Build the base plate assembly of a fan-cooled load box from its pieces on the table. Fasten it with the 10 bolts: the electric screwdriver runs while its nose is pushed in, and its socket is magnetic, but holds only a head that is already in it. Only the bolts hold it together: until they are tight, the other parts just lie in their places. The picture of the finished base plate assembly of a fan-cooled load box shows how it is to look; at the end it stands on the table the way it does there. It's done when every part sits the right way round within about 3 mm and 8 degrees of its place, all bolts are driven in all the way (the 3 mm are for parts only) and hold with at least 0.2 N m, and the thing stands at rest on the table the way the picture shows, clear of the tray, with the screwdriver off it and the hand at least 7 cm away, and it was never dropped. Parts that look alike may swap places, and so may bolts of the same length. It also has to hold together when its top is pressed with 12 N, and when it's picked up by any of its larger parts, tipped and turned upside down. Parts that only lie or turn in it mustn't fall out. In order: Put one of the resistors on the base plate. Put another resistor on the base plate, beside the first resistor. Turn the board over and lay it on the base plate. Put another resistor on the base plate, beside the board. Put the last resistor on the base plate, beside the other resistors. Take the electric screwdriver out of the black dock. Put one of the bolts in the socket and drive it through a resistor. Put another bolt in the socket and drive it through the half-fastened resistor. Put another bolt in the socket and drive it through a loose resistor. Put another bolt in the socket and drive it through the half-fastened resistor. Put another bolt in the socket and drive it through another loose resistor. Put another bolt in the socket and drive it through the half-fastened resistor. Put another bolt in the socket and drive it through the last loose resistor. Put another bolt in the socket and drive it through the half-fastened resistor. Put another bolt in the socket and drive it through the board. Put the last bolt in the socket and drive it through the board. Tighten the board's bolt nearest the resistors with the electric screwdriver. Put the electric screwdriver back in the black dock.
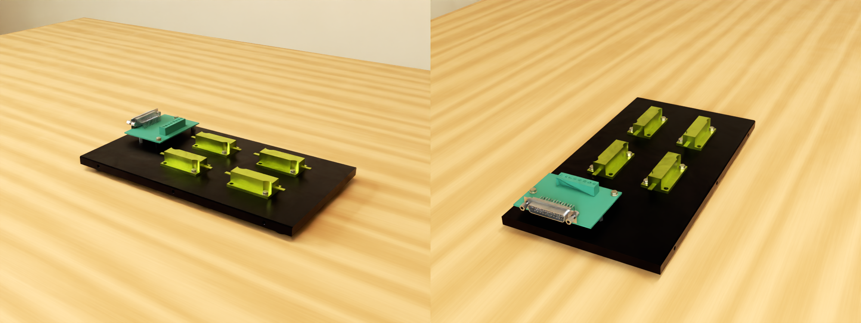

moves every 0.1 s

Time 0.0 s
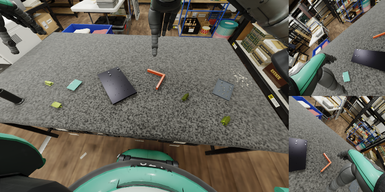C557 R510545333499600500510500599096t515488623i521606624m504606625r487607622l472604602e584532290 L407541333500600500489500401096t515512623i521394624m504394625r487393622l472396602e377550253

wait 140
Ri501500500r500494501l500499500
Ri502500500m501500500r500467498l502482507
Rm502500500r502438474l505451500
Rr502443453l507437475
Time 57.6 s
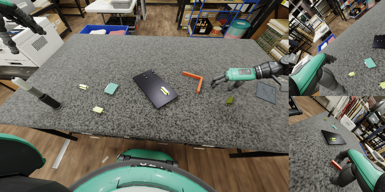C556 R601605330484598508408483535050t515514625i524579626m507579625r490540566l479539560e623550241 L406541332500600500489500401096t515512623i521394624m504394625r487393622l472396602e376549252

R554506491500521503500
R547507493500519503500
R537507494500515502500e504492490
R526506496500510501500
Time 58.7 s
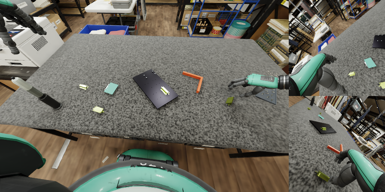C556 R621609327483598512422479559050t515514625i524579626m507579625r490540566l479539560e626546233 L406541332500600500489500401096t515512623i521394624m504394625r487393622l472396602e377549252

hold
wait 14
R499502498500501500500
R497505495500502500500
R496511493500503500500
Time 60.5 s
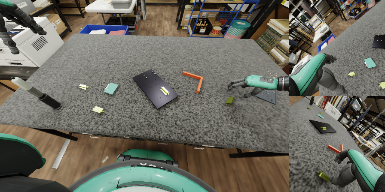C556 R620610326483598512423479561050t515514625i524579626m507579625r490540566l479539560e626545232 L406541332500600500489500401096t515512623i521394624m504394625r487393622l472396602e376549252

R496515493501504500500
R496516494
R496514495500502500500
R498510497
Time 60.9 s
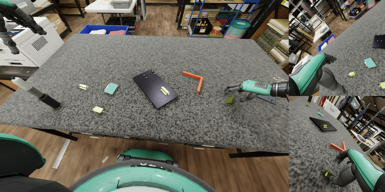C556 R618616324484598513426479563050t515514625i524579626m507579625r490540566l479539560e627545230 L406541332500600500489500401096t515512623i521394624m504394625r487393622l472396602e376549252

R499507498500501500500
hold
hold
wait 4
R499500501
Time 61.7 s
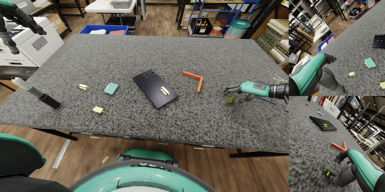C556 R618618323484598514426479564050t515514625i524579626m507579625r490540566l479539560e626545229 L406541332500600500489500401096t515512623i521394624m504394625r487393622l472396602e376549252

R496500504
R493500507
R492499507
R491497507
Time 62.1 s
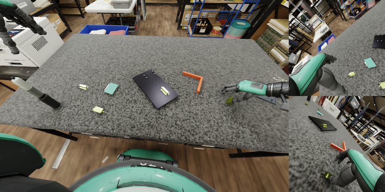C556 R616618326484598513426479564050t515514625i524579626m507579625r490540566l479539560e626546231 L406541332500600500489500401096t515512623i521394624m504394625r487393622l472396602e376549252

R492496507
R493496507
R493498507
R493499508
